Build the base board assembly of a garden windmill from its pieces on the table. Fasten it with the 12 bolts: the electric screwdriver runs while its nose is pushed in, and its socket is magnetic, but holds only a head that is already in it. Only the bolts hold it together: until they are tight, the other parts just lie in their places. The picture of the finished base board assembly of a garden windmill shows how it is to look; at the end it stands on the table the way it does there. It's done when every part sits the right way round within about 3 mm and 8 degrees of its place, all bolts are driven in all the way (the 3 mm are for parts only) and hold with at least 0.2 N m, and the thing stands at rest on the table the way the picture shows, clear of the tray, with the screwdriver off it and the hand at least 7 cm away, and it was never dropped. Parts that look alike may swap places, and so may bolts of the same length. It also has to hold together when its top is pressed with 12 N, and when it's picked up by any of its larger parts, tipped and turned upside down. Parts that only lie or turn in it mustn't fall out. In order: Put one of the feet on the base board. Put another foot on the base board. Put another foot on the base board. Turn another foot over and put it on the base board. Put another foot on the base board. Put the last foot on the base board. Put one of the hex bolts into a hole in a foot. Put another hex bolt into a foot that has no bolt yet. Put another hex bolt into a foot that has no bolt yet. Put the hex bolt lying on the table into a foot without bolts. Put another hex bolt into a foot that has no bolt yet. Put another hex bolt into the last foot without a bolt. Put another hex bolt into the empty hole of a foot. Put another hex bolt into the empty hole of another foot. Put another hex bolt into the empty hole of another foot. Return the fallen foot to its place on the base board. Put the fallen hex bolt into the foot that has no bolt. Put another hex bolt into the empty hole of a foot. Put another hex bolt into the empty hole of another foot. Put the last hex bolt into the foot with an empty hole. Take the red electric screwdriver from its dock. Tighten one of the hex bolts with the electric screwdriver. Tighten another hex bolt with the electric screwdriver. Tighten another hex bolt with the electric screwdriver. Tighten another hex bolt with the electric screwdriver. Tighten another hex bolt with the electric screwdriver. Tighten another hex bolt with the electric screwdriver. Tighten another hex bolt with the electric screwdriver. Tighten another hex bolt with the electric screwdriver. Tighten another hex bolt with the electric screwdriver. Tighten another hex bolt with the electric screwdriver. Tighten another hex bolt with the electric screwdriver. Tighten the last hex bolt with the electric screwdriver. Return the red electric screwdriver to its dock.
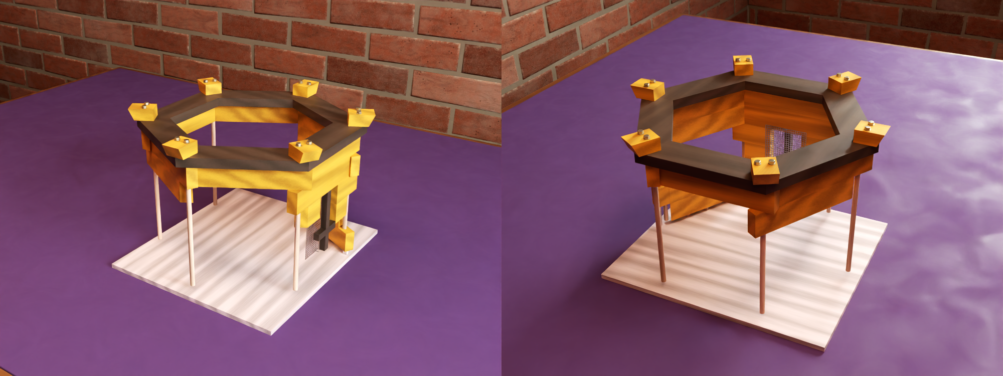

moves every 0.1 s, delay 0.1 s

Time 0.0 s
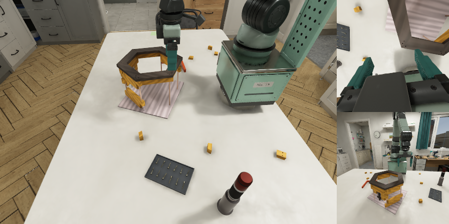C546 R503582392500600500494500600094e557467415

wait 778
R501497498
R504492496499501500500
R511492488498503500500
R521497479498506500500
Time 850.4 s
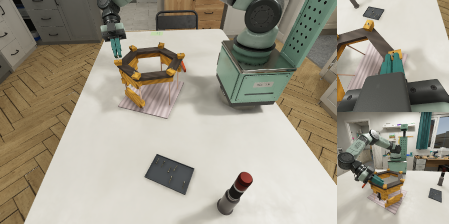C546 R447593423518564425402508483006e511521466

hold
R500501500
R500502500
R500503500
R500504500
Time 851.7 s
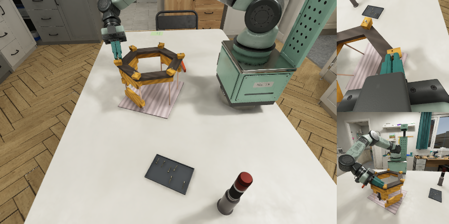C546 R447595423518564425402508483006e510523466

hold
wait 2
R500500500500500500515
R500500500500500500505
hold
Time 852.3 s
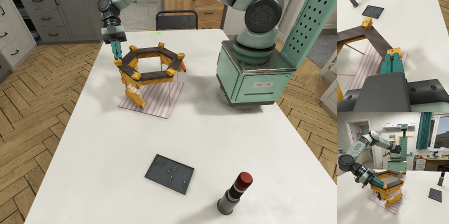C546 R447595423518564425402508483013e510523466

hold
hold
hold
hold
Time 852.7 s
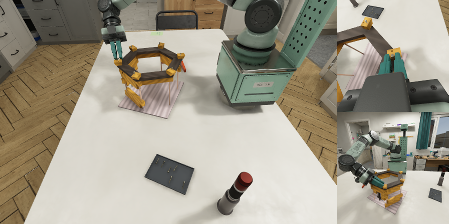C546 R447595423518564425402508483011e510523466

hold
hold
hold
hold
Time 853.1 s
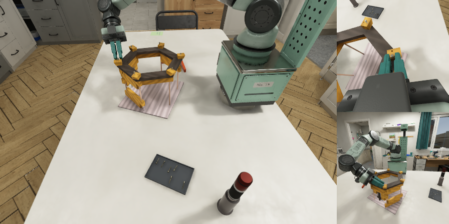C546 R447595423518564425402508483011e510523466

hold
hold
hold
hold
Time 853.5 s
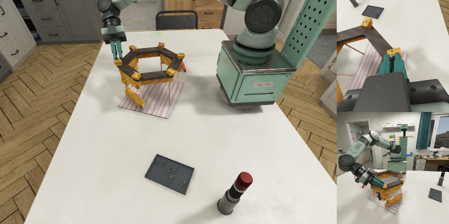C546 R447595423518564425402508483011e510523466

hold
hold
hold
hold
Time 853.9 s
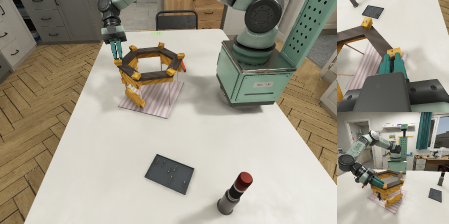C546 R447595423518564425402508483011e510523466

hold
hold
hold
hold
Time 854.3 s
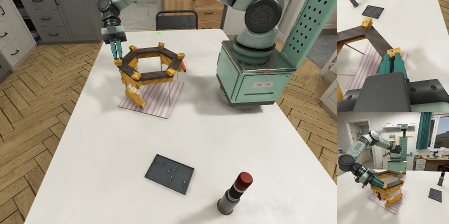C546 R447595423518564425402508483011e510523466

hold
hold
hold
hold
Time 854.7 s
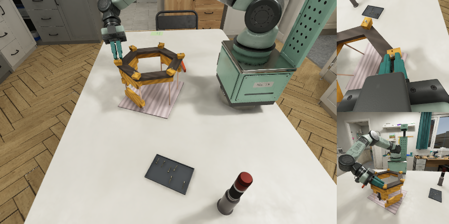C546 R447595423518564425402508483011e510523466

hold
hold
hold
hold
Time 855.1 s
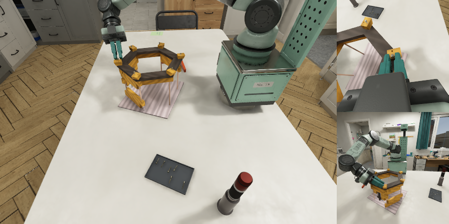C546 R447595423518564425402508483011e510523466

hold
hold
hold
hold
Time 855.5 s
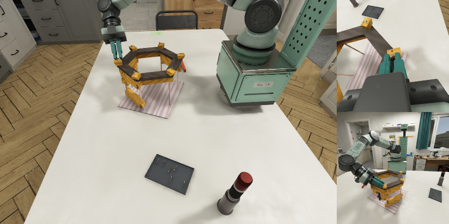C546 R447595423518564425402508483011e510523466

hold
hold
hold
hold
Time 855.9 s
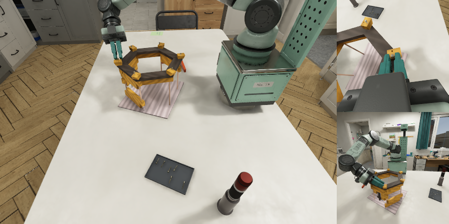C546 R447595423518564425402508483011e510523466

hold
hold
hold
hold
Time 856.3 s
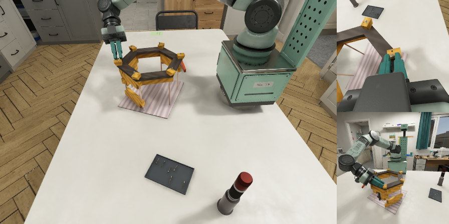C546 R447595423518564425402508483011e510523466

hold
hold
hold
hold
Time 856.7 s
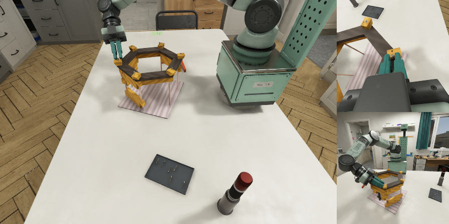C546 R447595423518564425402508483011e510523466

hold
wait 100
R500496502
R500489505
R499479507
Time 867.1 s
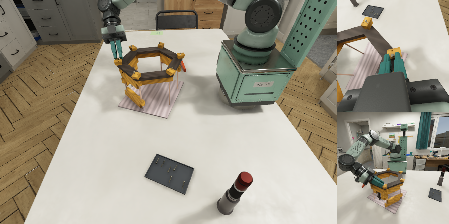C546 R447595423518564425402508483011e510523466

R498469507500500501500
R500466504504498503500
R502467497509495507500
R504474491512493511500
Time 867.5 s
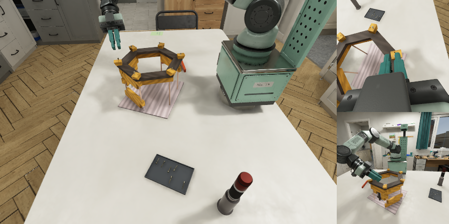C546 R447583426517566427402506482011e513516466

R504480488512493513500
R504487485512493512509
R503491481511492512500
R502495480510491513500
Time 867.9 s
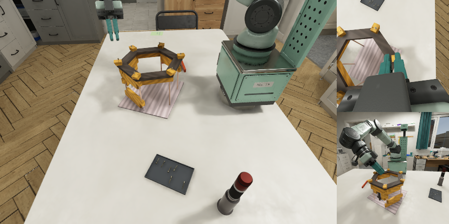C546 R448574421511581442404493472011e519501458

R502498479510490513500
R502502477510491513500
R501505474509490513500
R499506475508490513500
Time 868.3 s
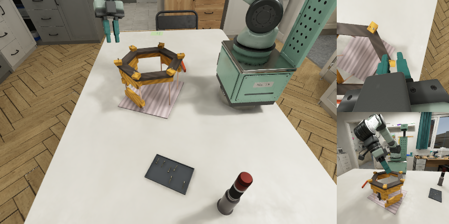C546 R449573410500591458413479455020e524490448

R498507473508489513500
R499510471507488513500
R500512470507488513500
R501513469506488513500
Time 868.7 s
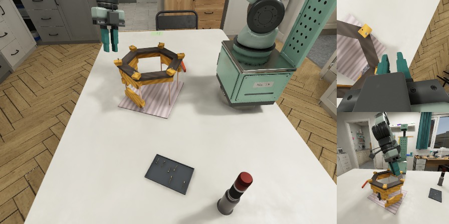C546 R449577398489594468428470438020e525487440

R502514467505488513500
R504515468505488512500
R507516467505487512500
R509516469504487512500
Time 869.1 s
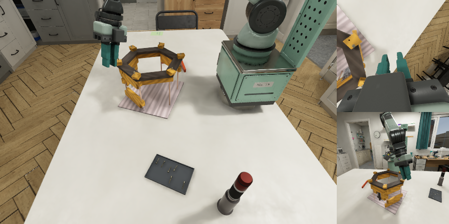C546 R449583385478593472445464425020e525486433

R512518469504486513500
R514519472504487512500
R517520472503487511500
R520520473503486512500
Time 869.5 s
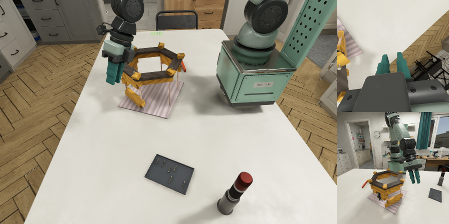C546 R454591372466590473468462413020e525485423

R522520475503486512500
R523520476503486511500
R524521478502486511500
R525520480502485511500e515506456
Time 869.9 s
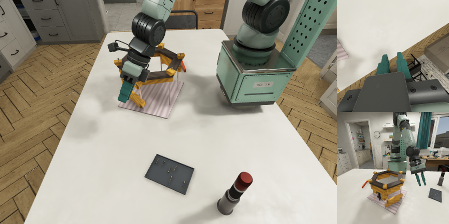C546 R465601359456584467498463407020e531485400

R524518481502485511500
R524519482502485511500
R524520482501485511500
R522520483501485511500
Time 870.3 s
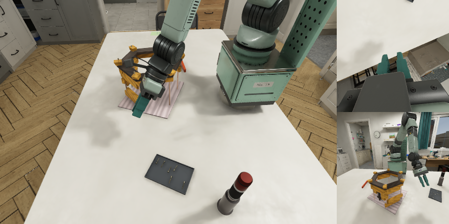C546 R474608351452578460522467408020e535489387

R522521484501485511500
R521522484500485511500
R519523484500485511500
R517521485500486511500
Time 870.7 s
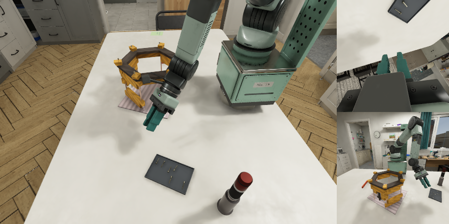C546 R484617344449570450548474416020e538498373

R517522485500485511500
R515520486499485511500
R513520485499485511500e506536475
R511519485498486511500e514539471
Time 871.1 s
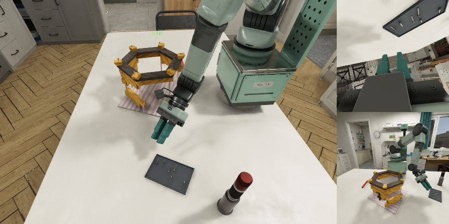C546 R491627337451562439569485429020e538512362

R508516486498487510500e515539473
R507515488498488509500e515536477
R505512491498491508500e515533482
R503510494499494506500e511526487
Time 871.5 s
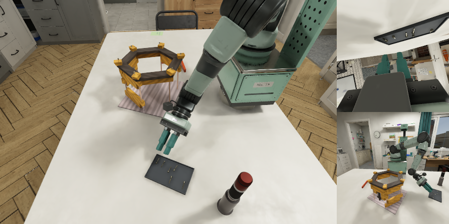C546 R495634331456553428583495445020e544528350

R501510495499497503500
R499508497500499501500
R499504498
R500501500
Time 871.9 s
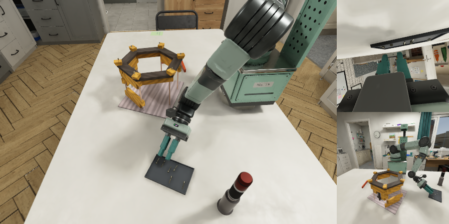C546 R495638329457550424587500450020e547536347

hold
hold
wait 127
R500500500500500500492
R500502499
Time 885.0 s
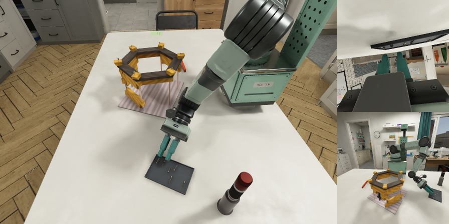C546 R495638329457550425587500450020e547536347

R500505498
R500508497e503510497
R500509497e506513495
R500508498e507513495
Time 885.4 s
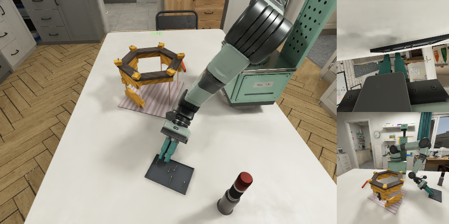C546 R495641328457550425587500450012e547539346

R500506499e507511495
R500504499
hold
hold
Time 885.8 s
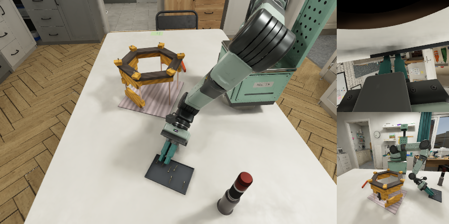C546 R495643327457550425587500450012e550543344

R500500500500500500488
hold
hold
hold
hold
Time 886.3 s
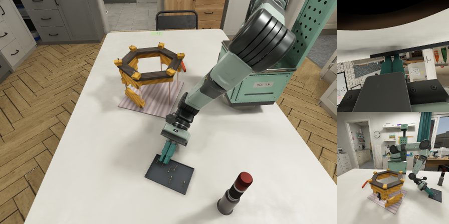C546 R495643327457550425587500450006e550543344

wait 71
R500497500
R500491500
R500484501501501499500
R500479504503503497500
R501476507506505494500
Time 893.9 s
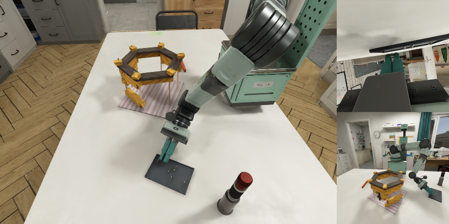C546 R495638328457551426586499449006e551536345

R501475510509508492500
R501476513510511490500
R502477515510512490500
R501477517511511490500
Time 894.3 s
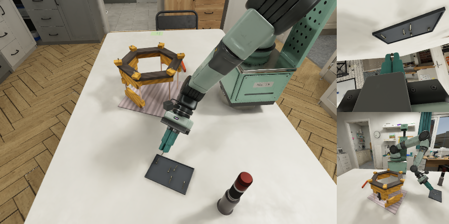C546 R496629332456563437580496440006e555520348

R500478518511511490500
R501478520511512490500
R502479521511512490500
R503480522511511490500
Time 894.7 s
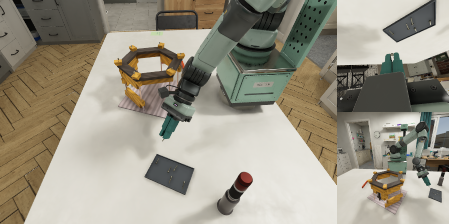C546 R497619340457579455567495426006e559501357

R504479523510511490500
R503479524510511490500
R503482523510510490500
R501482522510509491500
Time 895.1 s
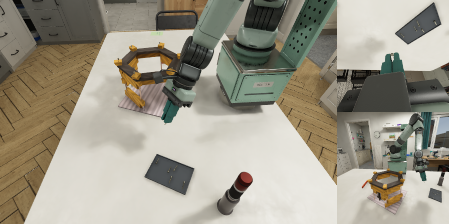C546 R498610350464590475553498415006e555485374

R500481524509509491500e472485555
R501480528509510490500
R503480530510510488500
R502480531510509487500e487495536
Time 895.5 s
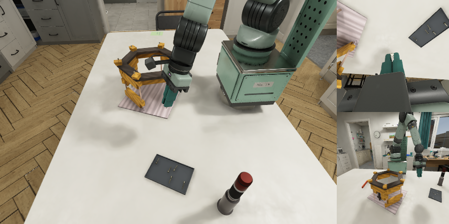C546 R499602361475597493540504408006e544477398

R500480532509509486500
R499480533508508485500
R499482534507507484500
R499483535506506484500
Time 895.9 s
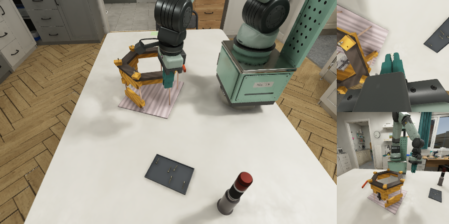C546 R499592376495599509529510405006e541475411

R499485535504505483500
R499487534502504482500
R499492531500503483500
R500498526498502485500
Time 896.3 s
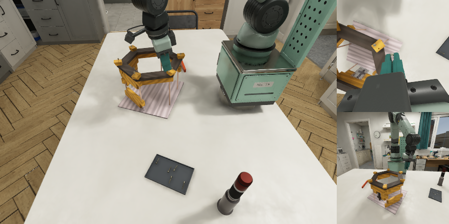C546 R499586391521597514524509403006e536477420

R500505518497501488500
R500510511498500491500
R500512505499500495500
R501512502
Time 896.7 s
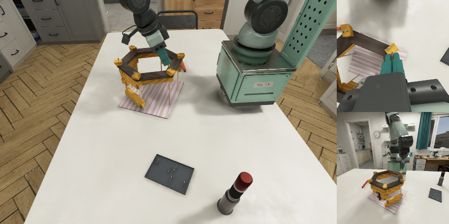C546 R499588399540591510524500403006e528482427

R501508500
hold
hold
hold
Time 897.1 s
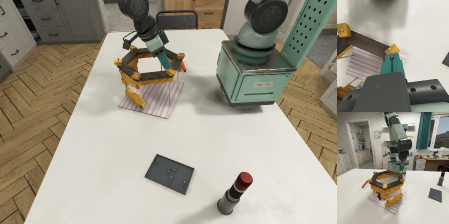C546 R500590399540591510523500403006e527483427

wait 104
R499500500
R499501500
R499502500
R499502500
R499502500
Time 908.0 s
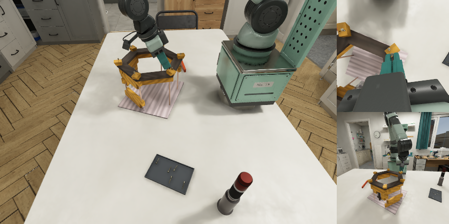C546 R499591399540591510523500403006e527483427

hold
R500501500
R500501500
R500502500
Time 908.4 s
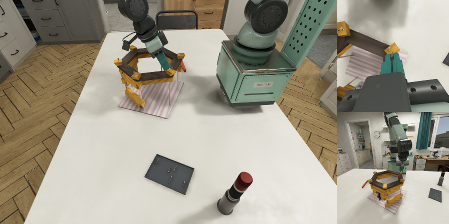C546 R499591399540591510523500403006e527484427

hold
R500501500
R500501500
hold
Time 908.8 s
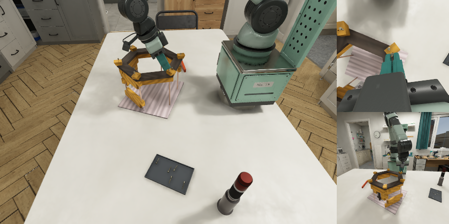C546 R499592399540591510523500403006e526484427

R500502500
R500502500
R500503500
R500504500
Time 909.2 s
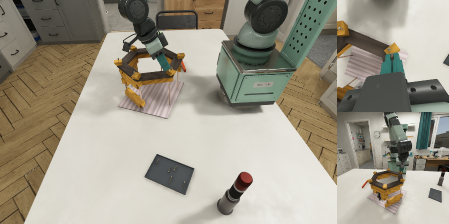C546 R499593399540591510523500403006e526484427

R500504500
R500504500
R500504500
R500504500
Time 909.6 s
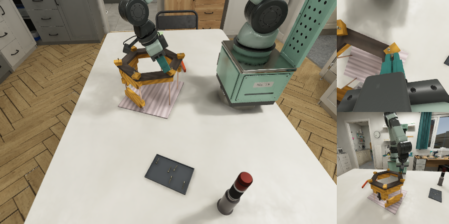C546 R499594399540591510523500403006e525485426

hold
hold
hold
hold
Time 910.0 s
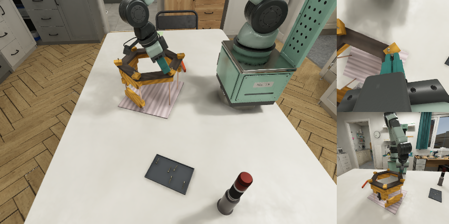C546 R499595399540591510523500403006e525486426

hold
hold
hold
hold
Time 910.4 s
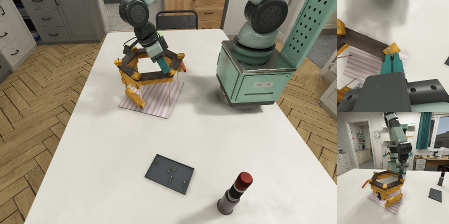C546 R499595399540591510523500403006e525486426

hold
R500500500500500500514
R500500500500500500504
hold
hold
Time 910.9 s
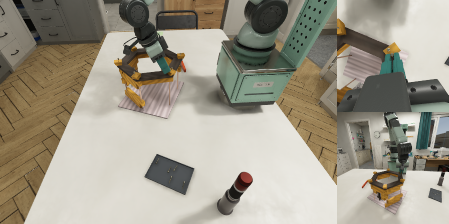C546 R499595399540591510523500403010e525486426

hold
hold
hold
hold
